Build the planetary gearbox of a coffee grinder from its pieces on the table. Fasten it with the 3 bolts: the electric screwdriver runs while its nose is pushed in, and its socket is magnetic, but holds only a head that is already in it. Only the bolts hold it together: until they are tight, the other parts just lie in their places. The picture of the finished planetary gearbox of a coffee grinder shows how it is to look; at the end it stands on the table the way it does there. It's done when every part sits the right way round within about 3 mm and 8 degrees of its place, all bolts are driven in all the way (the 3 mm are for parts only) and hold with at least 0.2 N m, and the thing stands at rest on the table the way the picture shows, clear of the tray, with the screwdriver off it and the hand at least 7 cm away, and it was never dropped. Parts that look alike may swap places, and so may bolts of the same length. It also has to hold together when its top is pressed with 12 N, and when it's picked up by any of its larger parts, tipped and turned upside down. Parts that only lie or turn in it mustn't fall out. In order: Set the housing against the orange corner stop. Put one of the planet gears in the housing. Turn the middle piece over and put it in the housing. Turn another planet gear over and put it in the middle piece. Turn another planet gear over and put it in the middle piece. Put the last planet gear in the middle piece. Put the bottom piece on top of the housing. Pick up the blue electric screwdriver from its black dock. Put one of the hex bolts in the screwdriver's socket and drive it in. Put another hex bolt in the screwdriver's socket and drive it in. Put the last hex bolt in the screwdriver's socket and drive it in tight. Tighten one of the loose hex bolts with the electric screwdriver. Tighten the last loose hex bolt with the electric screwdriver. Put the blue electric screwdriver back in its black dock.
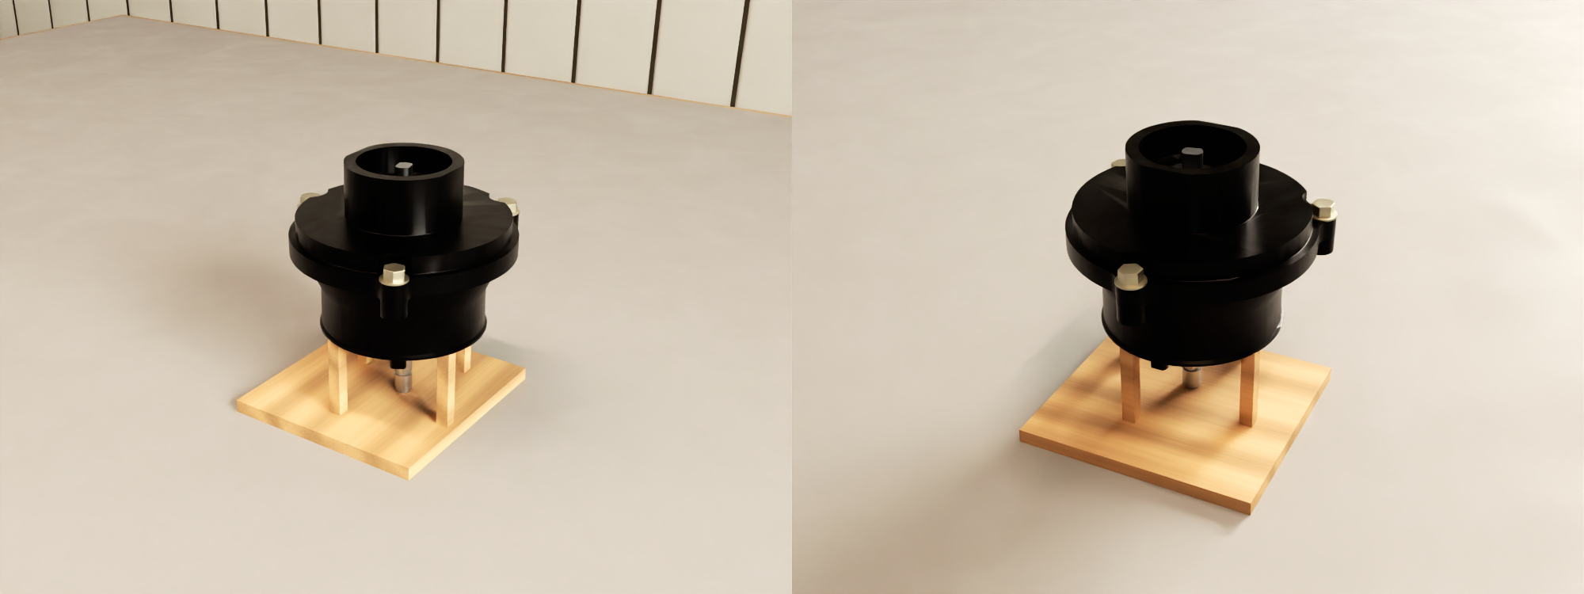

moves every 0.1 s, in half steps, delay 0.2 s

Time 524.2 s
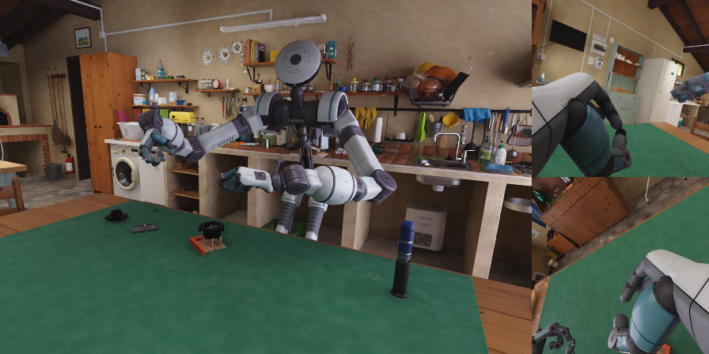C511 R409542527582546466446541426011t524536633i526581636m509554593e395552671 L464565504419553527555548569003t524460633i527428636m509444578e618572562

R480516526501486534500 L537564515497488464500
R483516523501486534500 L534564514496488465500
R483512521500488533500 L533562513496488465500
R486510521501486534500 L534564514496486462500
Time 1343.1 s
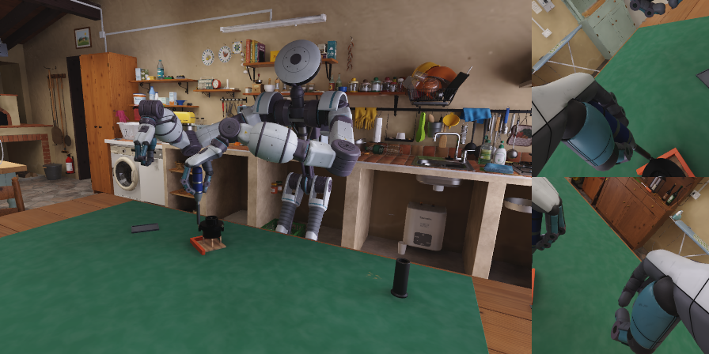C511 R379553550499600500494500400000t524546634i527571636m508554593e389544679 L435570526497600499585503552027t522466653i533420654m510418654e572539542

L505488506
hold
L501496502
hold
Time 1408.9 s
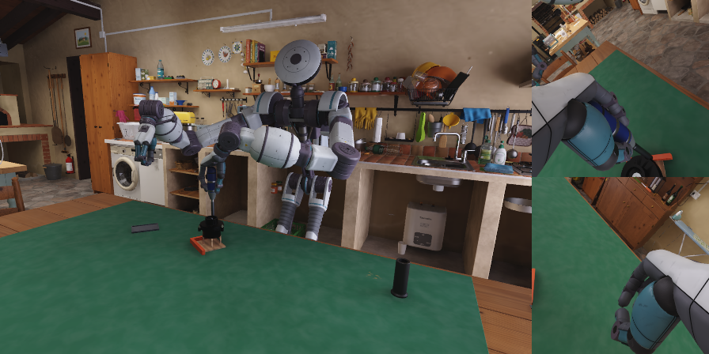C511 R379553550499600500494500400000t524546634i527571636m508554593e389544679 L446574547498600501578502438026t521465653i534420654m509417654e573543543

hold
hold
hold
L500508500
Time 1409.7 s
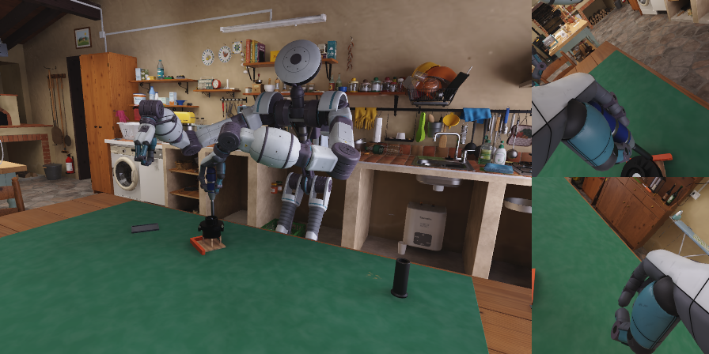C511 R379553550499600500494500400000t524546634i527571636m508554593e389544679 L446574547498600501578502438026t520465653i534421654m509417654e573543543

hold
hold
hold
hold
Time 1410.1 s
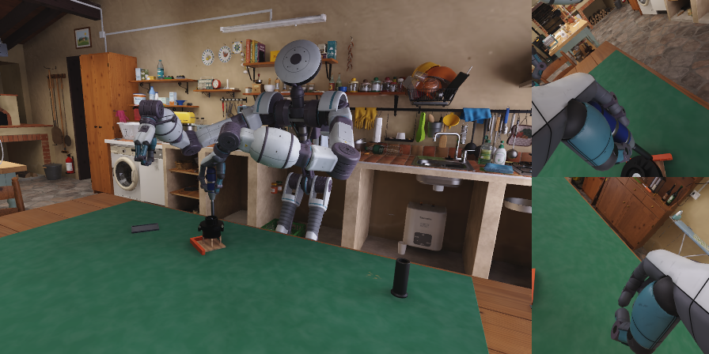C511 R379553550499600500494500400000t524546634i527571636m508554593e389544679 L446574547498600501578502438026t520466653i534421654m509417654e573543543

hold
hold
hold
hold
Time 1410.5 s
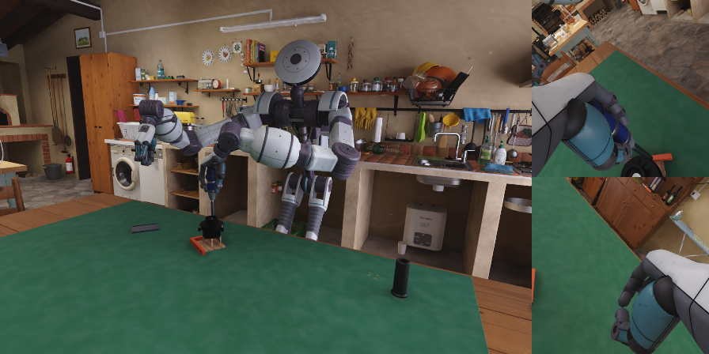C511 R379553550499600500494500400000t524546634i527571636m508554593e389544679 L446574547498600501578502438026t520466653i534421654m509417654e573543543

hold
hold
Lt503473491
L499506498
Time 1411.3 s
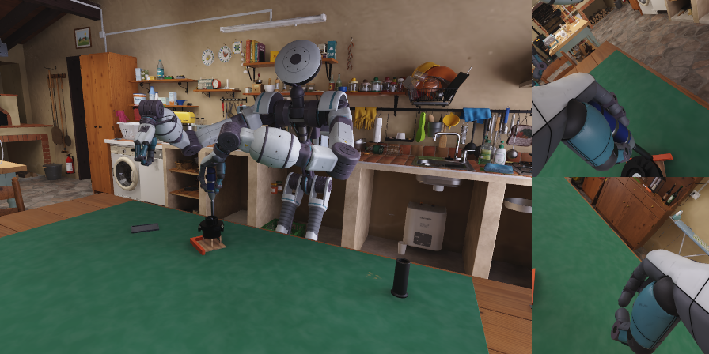C511 R379553550499600500494500400000t524546634i527571636m508554593e389544679 L446574547498600501579502438026t520465653i534420654m509417654e573543543

L500496500500504500500
L497494500500510500500
L497494500500500500500
L498492501500492500500
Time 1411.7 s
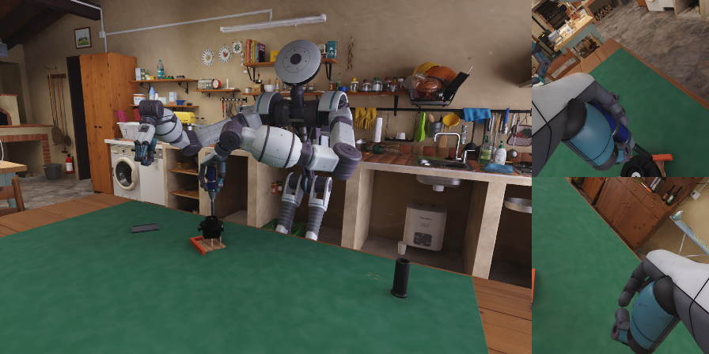C511 R379553550499600500494500400000t524546634i527571636m508554593e389544679 L446573547498600501580502441026t521466653i534421654m509418654e574543543

L501490502500500500500
L503488500501508502500i497511497
L500488500501500502500
L500492500500490500500
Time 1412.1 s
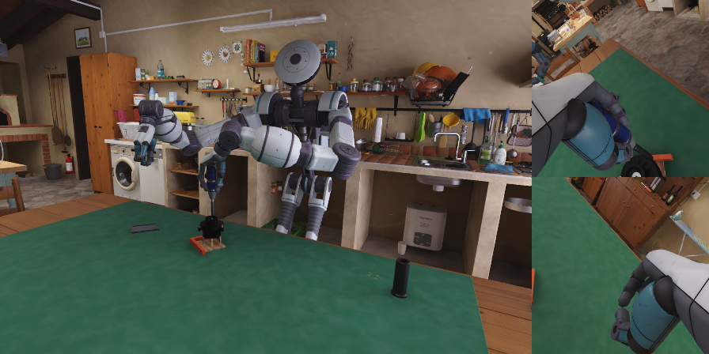C511 R379553550499600500494500400000t524546634i527571636m508554593e389544679 L446573547498600501580502440026t522466653i534421654m509418654e573543543

L498492501499496498500
L500490500500504500500t502473491
L502492499
hold
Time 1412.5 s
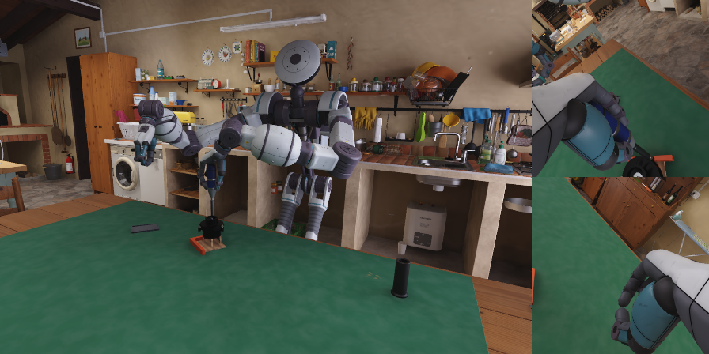C511 R379553550499600500494500400000t524546634i527571636m508554593e389544679 L446571547498600501581502442026t522466653i533420654m509418654e573542543

L501498502
Lt501473491
hold
L500498500
hold
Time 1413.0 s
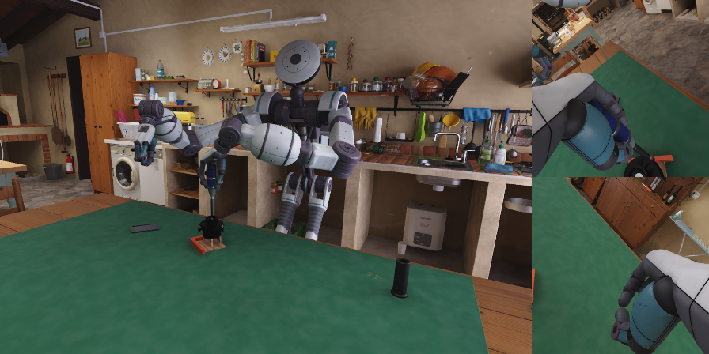C511 R379553550499600500494500400000t524546634i527571636m508554593e389544679 L446570547498600501580502440026t522466653i533420654m509418654e573542543

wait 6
Lt501473491
hold
hold
hold
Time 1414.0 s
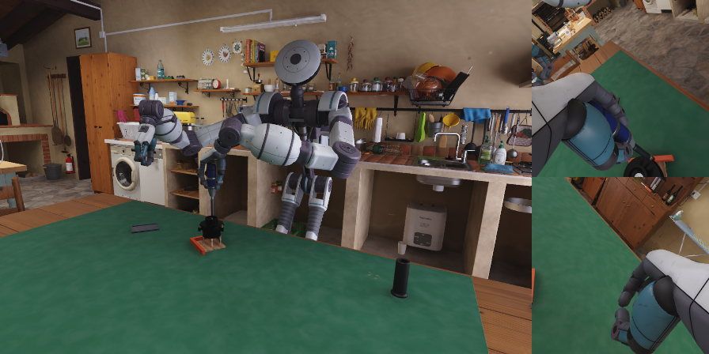C511 R379553550499600500494500400000t524546634i527571636m508554593e389544679 L446570546498600501580502440026t522466653i533420654m509418654e573542543

Lt501473491
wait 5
Lt501473491
hold
hold
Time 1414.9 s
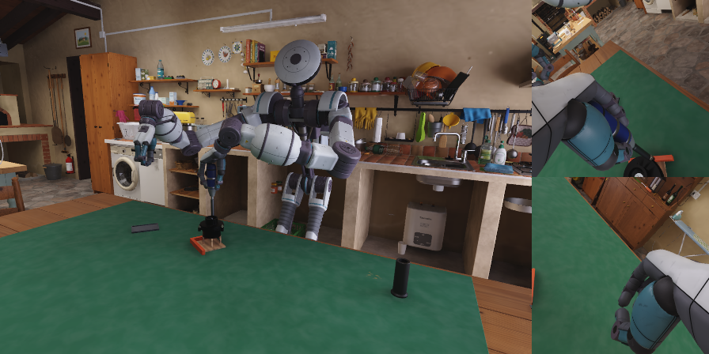C511 R379553550499600500494500400000t524546634i527571636m508554593e389544679 L446570546498600501580502440026t521466653i533420654m509418654e573542543

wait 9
Lt501473491
hold
hold
hold
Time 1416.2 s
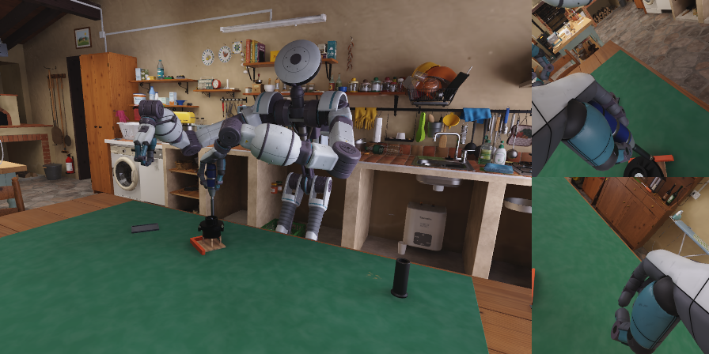C511 R379553550499600500494500400000t524546634i527571636m508554593e389544679 L446570546498600501580502440026t521466653i533420654m509418654e573542543

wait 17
L500486500
L500474500
L500458500500498500500e501476492
L502452499500492500500
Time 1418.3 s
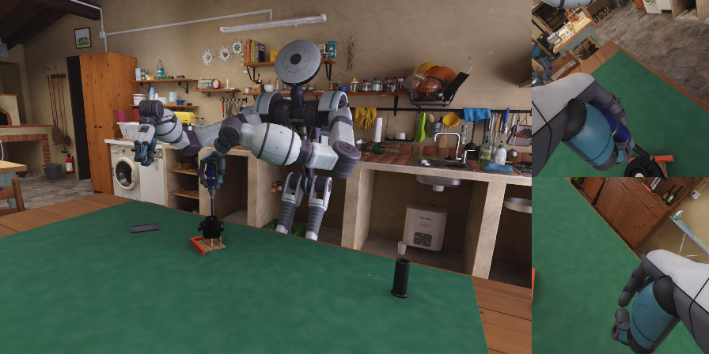C511 R379554550499600500494500400000t524546634i527571636m508554593e389544679 L446570546498600501580502440026t521466653i533420654m509418654e573541543

L506454495498484501500
L510466490500476500500
L512482486500468500500
L511492484500464500500
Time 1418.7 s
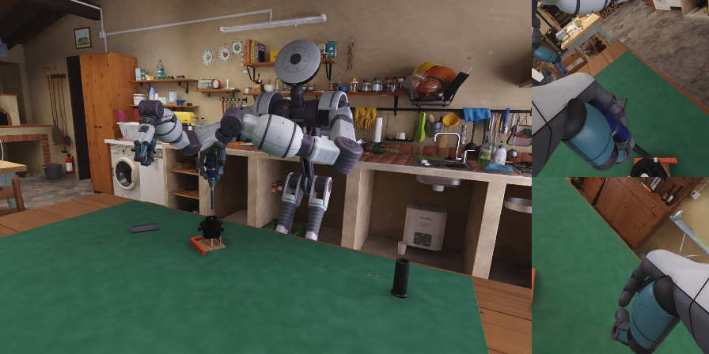C511 R379553550499600500494500400000t524546634i527571636m508554593e389544679 L446560546498600501585502447026t521466653i533420654m509418654e574537541

L512498486500464500500
L511498484500464500500
L512498486498464501500e532496495
L512498486498464501500
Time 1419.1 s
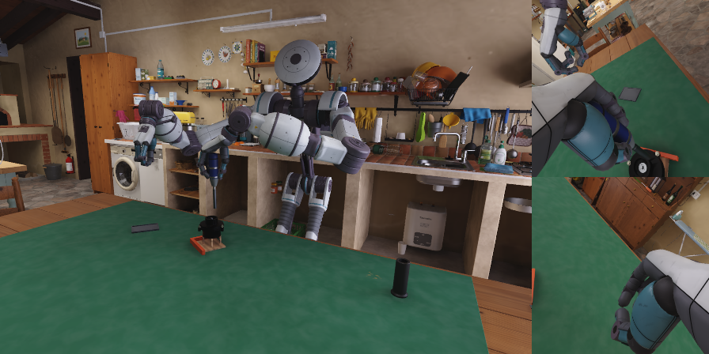C511 R379554550499600500494500400000t524546634i527571636m508554593e389544679 L449559542498600501596502471026t521466653i533420654m509418654e580536540

L512496483500462500500
L511496481500462500500
L513498485498464501500
L513500487498464501500
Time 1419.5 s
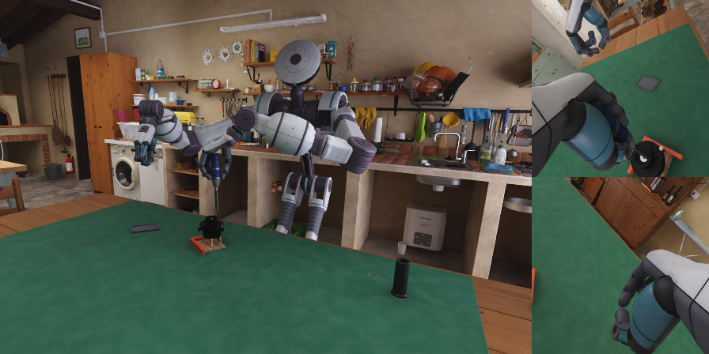C511 R379553550499600500494500400000t524546634i527571636m508554593e389544679 L451559539498600500600502498026t521466653i533420654m509418654e586536539

L512498483500464500500
L514498482500464500500
L514498482500462500500e507496499
L512498486497462500500
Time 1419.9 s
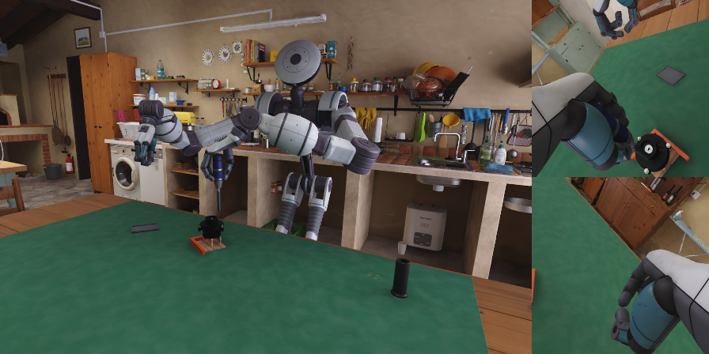C511 R379553550499600500494500400000t524546634i527571636m508554593e389544679 L454559535498600500597502525026t521466653i533420654m509418654e590537539

L510496487497462500500
L510498487499464498500
L511498484500464500500
L512498483500464500500
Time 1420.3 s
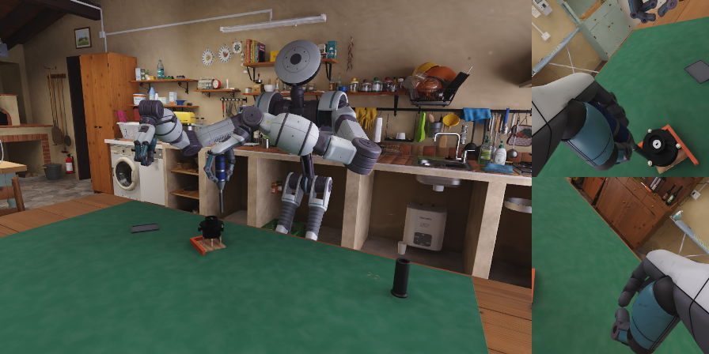C511 R379553550499600500494500400000t524546634i527571636m508554593e389544679 L456559532498600499587502548026t521466653i533420654m509418654e591537540

L510502487499466498500
L509506488499470498500e488498501
L507514492499478498500
L505518494499486498500
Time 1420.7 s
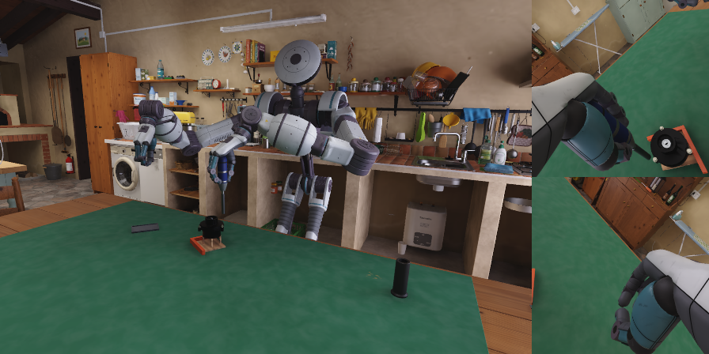C511 R379553550499600500494500400000t524546634i527571636m508554593e389544679 L458560528498600499570502572026t521466653i533420654m509418654e589538540

L502520499499492498500
L500514500
L500508503
L501502502
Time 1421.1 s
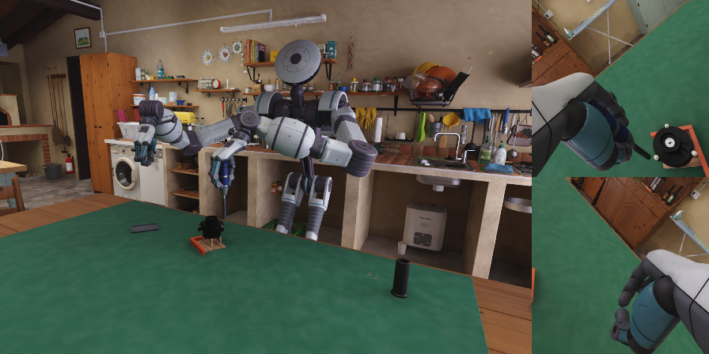C511 R379554550499600500494500400000t524546634i527571636m508554593e390544679 L459564527499600498562502578026t521466653i533420654m509418654e588539541

hold
hold
hold
hold
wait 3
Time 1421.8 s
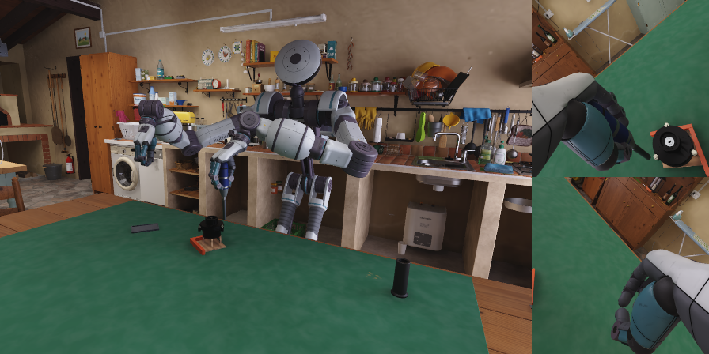C511 R379553550499600500494500400000t524546634i527571636m508554593e389543679 L459565527499600498562502578026t521466653i533420654m509418654e588540541

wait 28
L498502501
L497506502
L495508504
L495508504
L495508504
L497508502
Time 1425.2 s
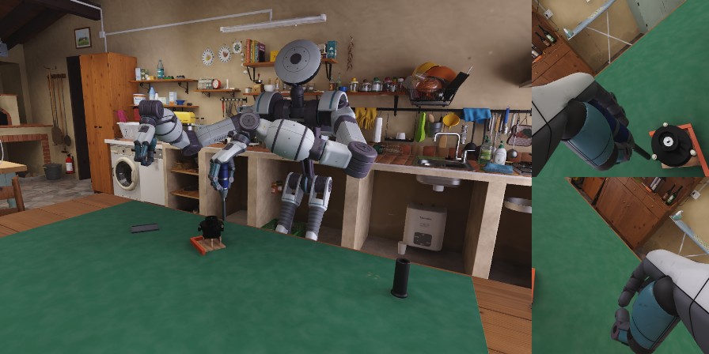C511 R379553550499600500494500400000t524546634i527571636m508554593e389543679 L459566527499600498563502578026t521466653i533420654m509418654e588541541

L497508502
L497508502
L495508504
L497508502
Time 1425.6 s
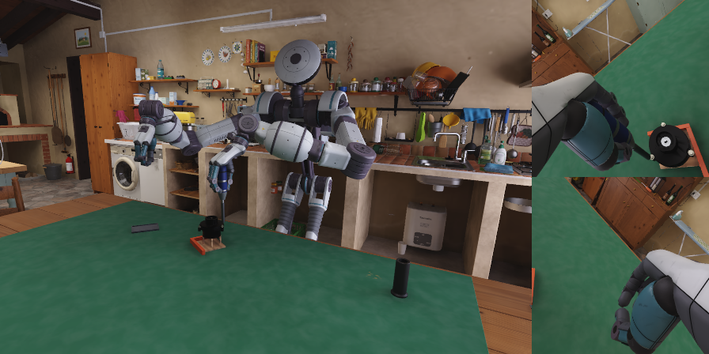C511 R379553550499600500494500400000t524546634i527571636m508554593e389543679 L458568528499600498563502578026t521466653i533420654m509418654e587542542

L498506501i499512496
L499504498
L500502497
L500500497
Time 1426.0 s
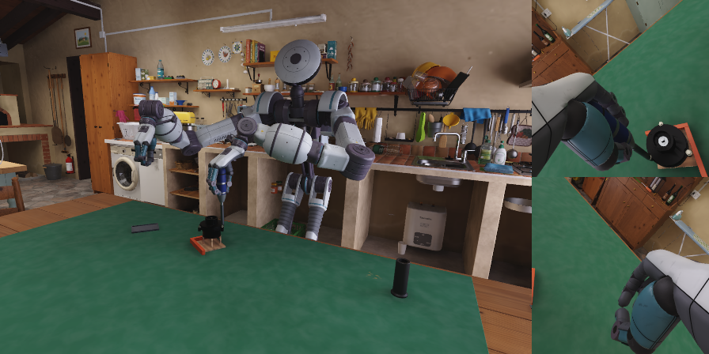C511 R379553550499600500494500400000t524546634i527571636m508554593e389543679 L457571528499600498562502578026t521466653i533420654m509418654e587543542

L500500497t502473492
hold
L500498500
hold
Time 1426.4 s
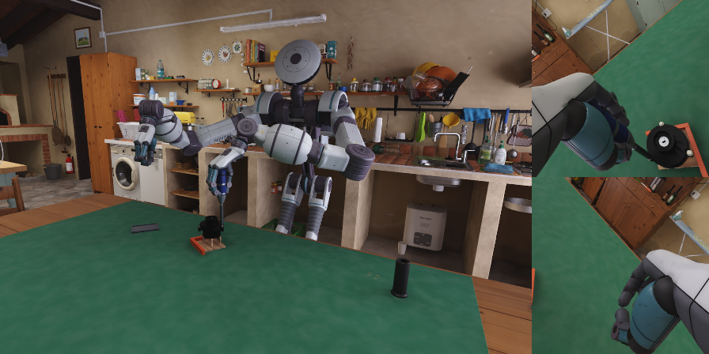C511 R379553550499600500494500400000t524546634i527571636m508554593e389543679 L457571528499600498562502578026t520466653i534421654m509418654e587543542

Lt503473491
hold
hold
hold
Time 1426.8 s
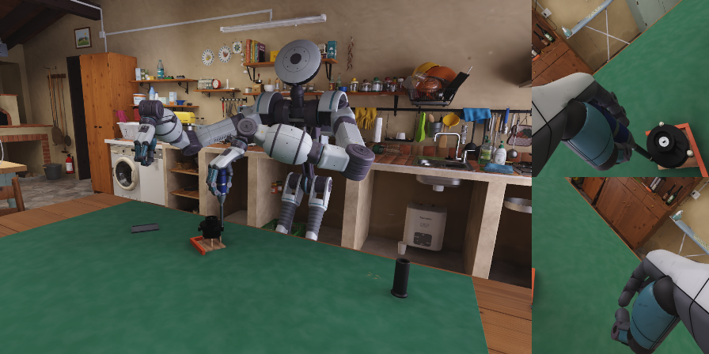C511 R379553550499600500494500400000t524546634i527571636m508554593e389543679 L457571528499600498562502578026t520466653i534421654m509418654e587543542

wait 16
Li497512496
hold
Lt503473491
hold
hold
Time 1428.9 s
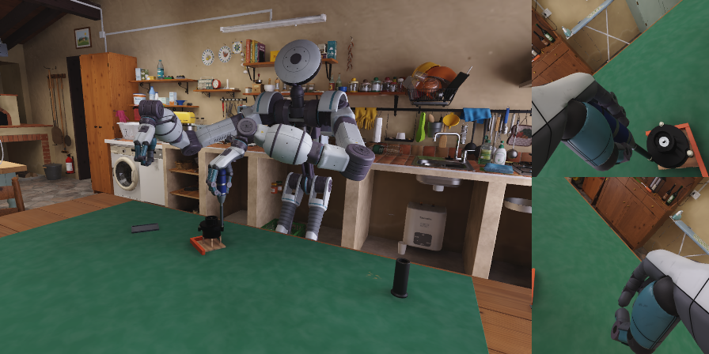C511 R379553550499600500494500400000t524546634i527571636m508554593e389543679 L457571528499600498562502578026t521466653i534421654m509418654e587543542

L501500502
L503504500
L504506499
L504510499
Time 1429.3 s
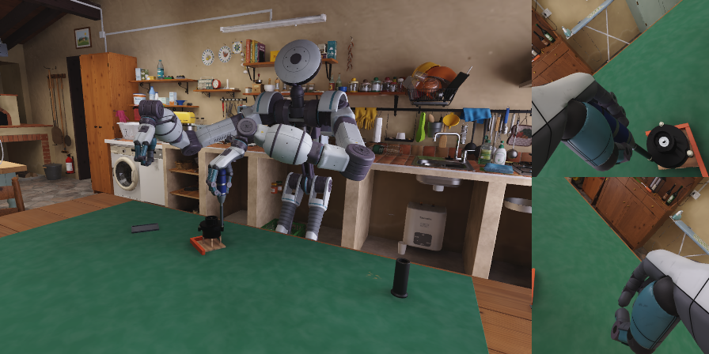C511 R379553550499600500494500400000t524546634i527571636m508554593e389543679 L457571528499600498562502578026t521466653i533421654m509418654e587543542

L504510499
hold
L502508499
Lt503473492
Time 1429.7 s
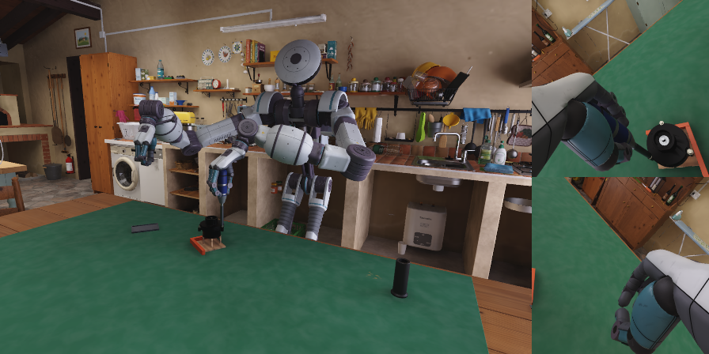C511 R379553550499600500494500400000t524546634i527571636m508554593e389543679 L458572528499600498562502578026t521466653i533421654m509418654e588544543

L498508501i498511497
hold
L497502500
L497504500
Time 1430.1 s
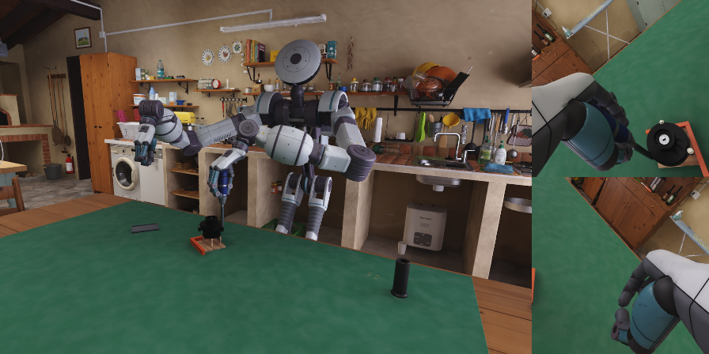C511 R379554550499600500494500400000t524546634i527571636m508554593e390544679 L458573528499600498562502578026t522466653i533421654m509418654e588544543

L498506501
hold
L500508500
hold
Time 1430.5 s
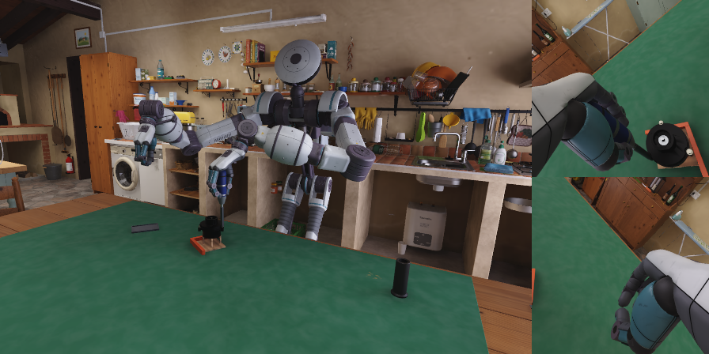C511 R379553550499600500494500400000t524546634i527571636m508554593e389543679 L457573528499600498562502578026t522466653i533421654m509418654e587544543

L500508500
Li498512496
L500508500m500514495
hold
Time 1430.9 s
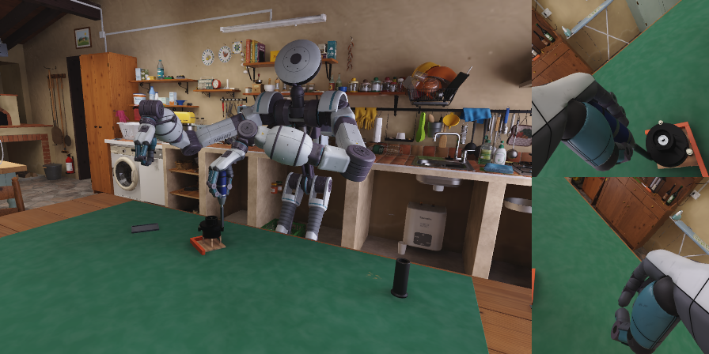C511 R379553550499600500494500400000t524546634i527571636m508554593e389543679 L457573528499600498562502578026t522466653i533421654m509418654e587545543

Lt501473492
hold
hold
L500508500
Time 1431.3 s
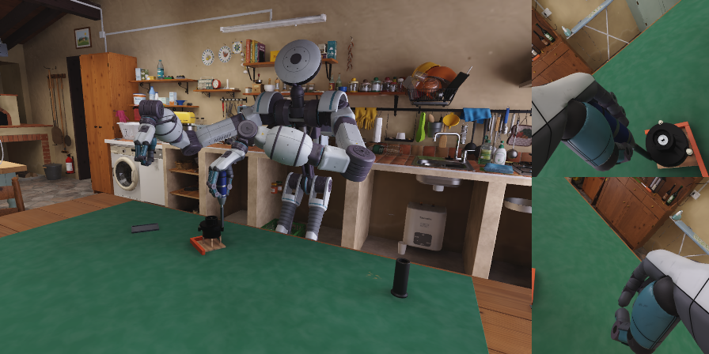C511 R379553550499600500494500400000t524546634i527571636m508554593e390543679 L457573528499600498562502578026t522466653i533421654m509418654e587545543

hold
hold
hold
hold
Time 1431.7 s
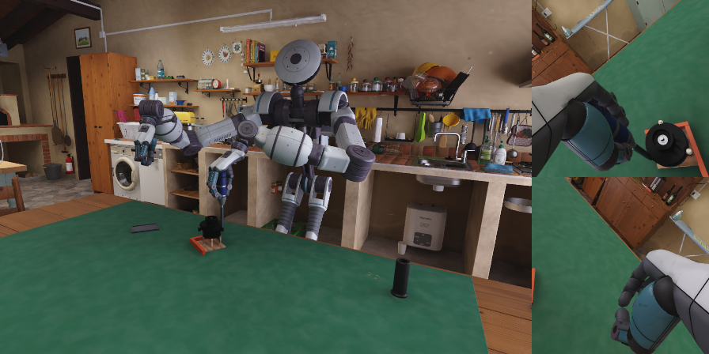C511 R379553550499600500494500400000t524546634i527571636m508554593e389543679 L457573528499600498562502578026t521466653i533421654m509418654e587545543

hold
hold
L500508500
hold
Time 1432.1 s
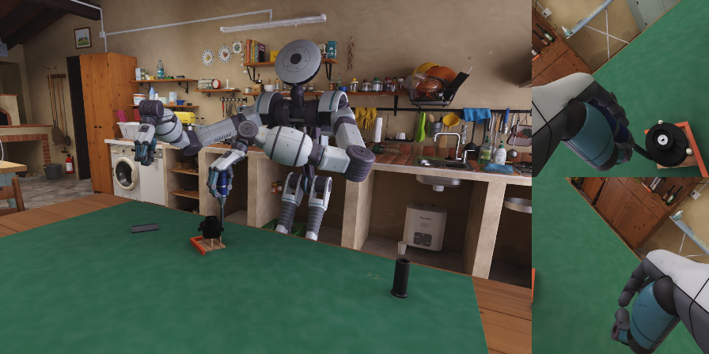C511 R379553550499600500494500400000t524546634i527571636m508554593e389543679 L457573528499600498562502578026t521466653i533421654m509418654e587545543

hold
hold
hold
L500508500
